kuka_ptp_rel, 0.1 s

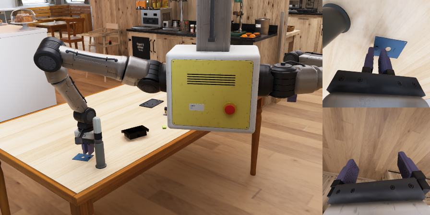R joints 90 68 -91 121 90 -89 143, 431 -329 228, 0 0 -100, 100 0 0, 94. L joints 41 116 -106 126 62 -30 18, 93 553 40, 0 0 -100, 9 100 0, 15. Torso joints 308. Base. Camera -1161 -83 733, 91 21 -34, 22 -98 -3

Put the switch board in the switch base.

L: PTP_REL {A1 0.18, A2 -0.43, A3 -0.51, A4 -0.27, A5 -0.68, A6 0.20, A7 0.59}
